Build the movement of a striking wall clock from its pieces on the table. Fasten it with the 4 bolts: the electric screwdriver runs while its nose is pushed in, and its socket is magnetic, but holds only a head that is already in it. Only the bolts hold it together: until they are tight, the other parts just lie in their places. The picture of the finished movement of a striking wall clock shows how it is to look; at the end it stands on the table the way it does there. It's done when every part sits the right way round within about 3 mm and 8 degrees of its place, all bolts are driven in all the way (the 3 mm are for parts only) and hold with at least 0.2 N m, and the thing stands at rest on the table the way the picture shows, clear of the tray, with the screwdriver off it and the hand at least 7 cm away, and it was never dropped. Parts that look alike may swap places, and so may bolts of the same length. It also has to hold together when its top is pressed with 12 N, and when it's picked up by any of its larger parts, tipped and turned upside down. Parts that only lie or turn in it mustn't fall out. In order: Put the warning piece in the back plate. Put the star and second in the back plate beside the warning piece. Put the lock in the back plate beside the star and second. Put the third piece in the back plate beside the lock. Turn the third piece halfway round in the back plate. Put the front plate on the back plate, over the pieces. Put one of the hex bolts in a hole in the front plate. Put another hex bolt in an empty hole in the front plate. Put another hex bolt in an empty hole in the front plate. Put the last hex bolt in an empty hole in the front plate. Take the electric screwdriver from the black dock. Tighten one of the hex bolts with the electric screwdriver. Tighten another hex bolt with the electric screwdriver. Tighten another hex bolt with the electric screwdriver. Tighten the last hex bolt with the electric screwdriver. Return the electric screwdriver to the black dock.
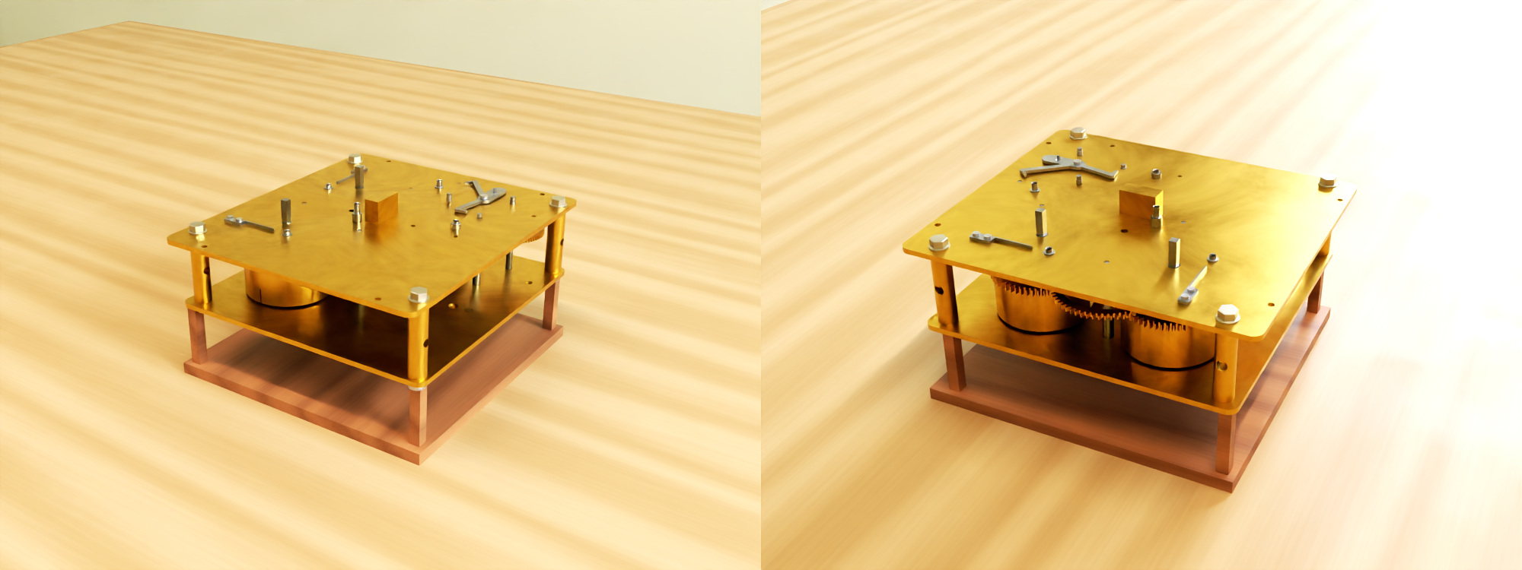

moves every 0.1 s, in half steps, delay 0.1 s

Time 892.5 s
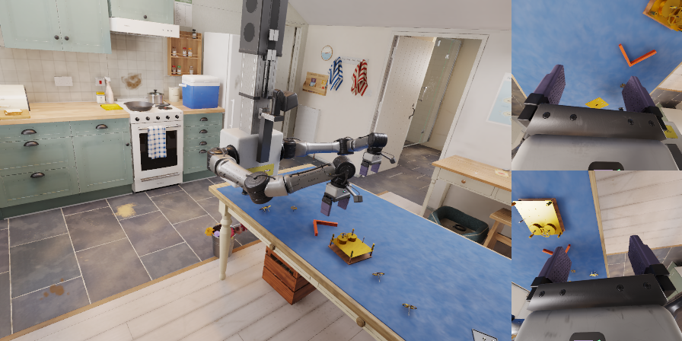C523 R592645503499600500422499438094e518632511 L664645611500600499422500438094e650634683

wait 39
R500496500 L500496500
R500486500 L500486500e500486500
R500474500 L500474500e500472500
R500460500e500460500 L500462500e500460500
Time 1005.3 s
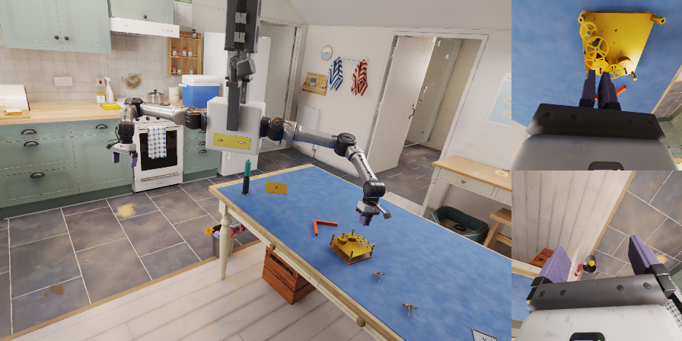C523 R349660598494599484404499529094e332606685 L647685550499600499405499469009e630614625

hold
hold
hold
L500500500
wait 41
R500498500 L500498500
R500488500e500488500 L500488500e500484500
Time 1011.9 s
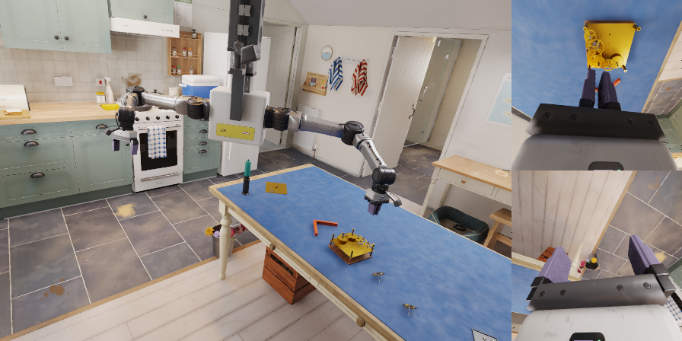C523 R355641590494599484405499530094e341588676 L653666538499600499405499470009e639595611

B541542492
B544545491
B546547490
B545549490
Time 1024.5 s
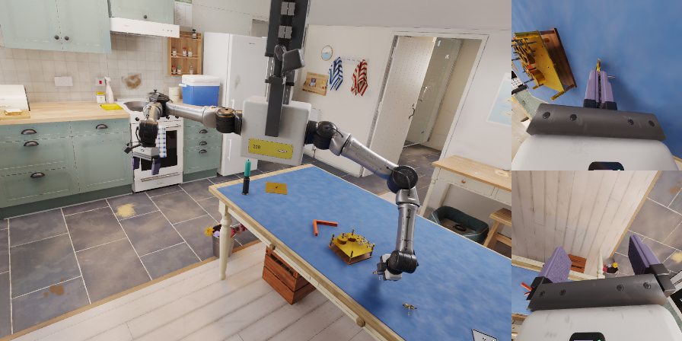C523 R395642544493599485407499537094e385588632 L657714501499580560502560420001e665617529

L511492490500530500500
L514494488500534500500
L516494487500536500500e496492488
L518496486500536500500
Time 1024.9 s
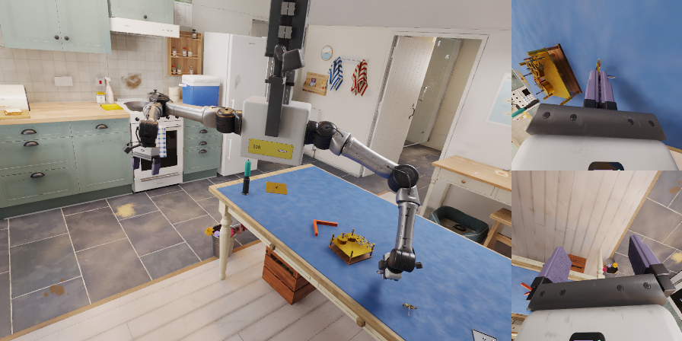C523 R395642544493599485407499537094e385588632 L660711499511580558486559421001e664616528

L518496486500536500500
L518498486502536499500
L518500486502538499500
L518502486500538500500
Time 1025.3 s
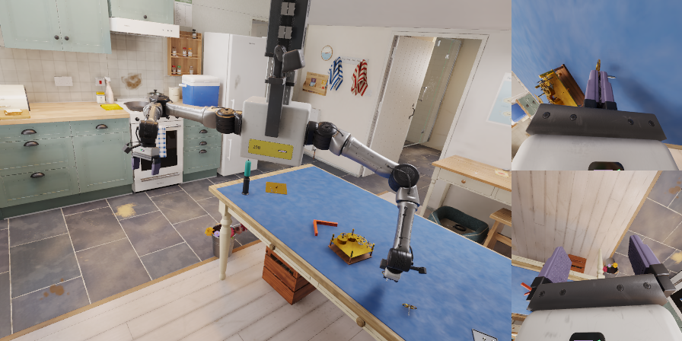C523 R395642544493599485407499537094e385588632 L664711496527580553465560428001e664615527

L519504488500536500500
L519506488500536500500
L516508487500536500500
L515508490500534500500
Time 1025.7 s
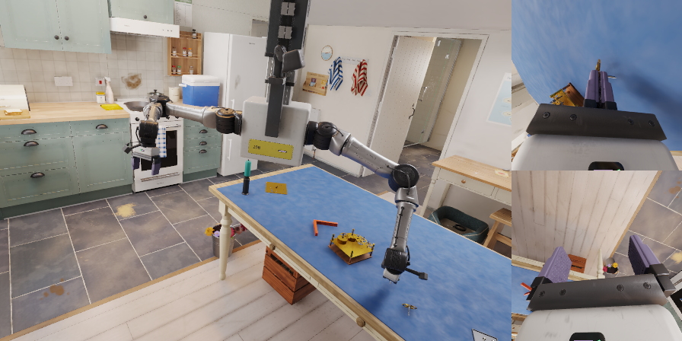C523 R395642544493599485407499537094e385588632 L667712493540580544446560441001e664615526

L511510492500524500500
L509510495500514500500
L503512496
L502512499
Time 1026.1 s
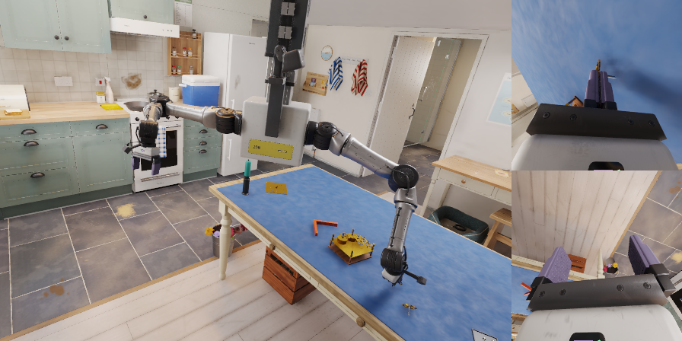C523 R395642544493599485407499537094e385588632 L670714491548580536436560452001e663615526

L499510498
L499506498498500501500
hold
hold
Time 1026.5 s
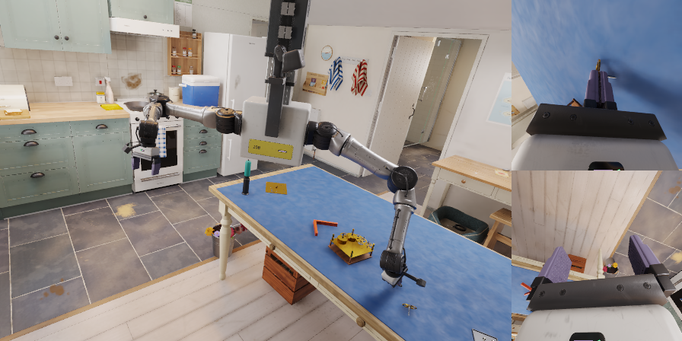C523 R395642544493599485407499537094e385588632 L670716491548580535436559452001e663616526

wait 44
L500500500500500500515
L500500500500500500511
hold
hold
hold
hold
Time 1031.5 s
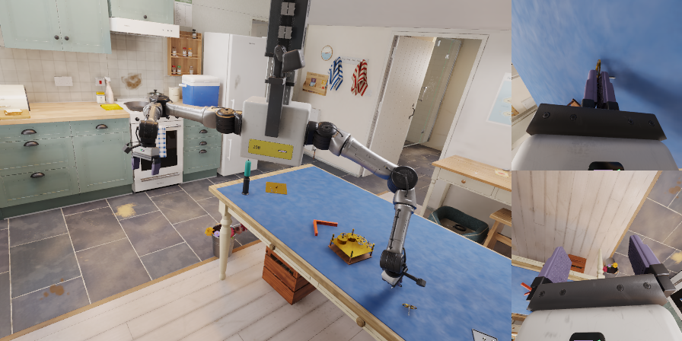C523 R395642544493599485407499537094e385588632 L670716491548581535436559452012e663616526

hold
hold
hold
hold
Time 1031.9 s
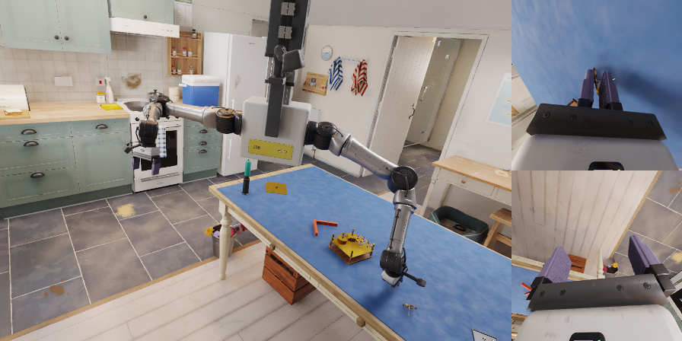C523 R395642544493599485407499537094e385588632 L670716491548581535436559452012e663616526

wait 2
Le503512510
Le506520520
L501502502e507522521
Le506522520
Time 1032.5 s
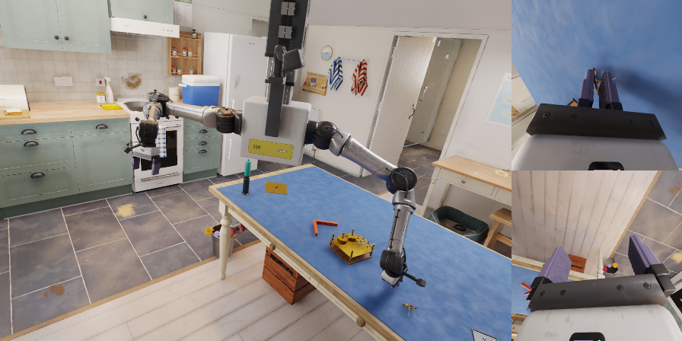C523 R395642544493599485407499537094e385588632 L670716491548581535435559452012e663618528

Le507522521
Le504522520
Le504522520
Le501522520
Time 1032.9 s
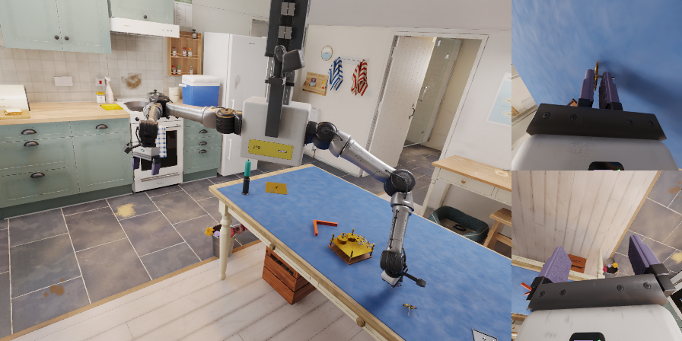C523 R395641544493599485407499537094e385588632 L670716491548581535436559452012e664623532

Le501524520
Le500524521
Le500526521
Le498526522
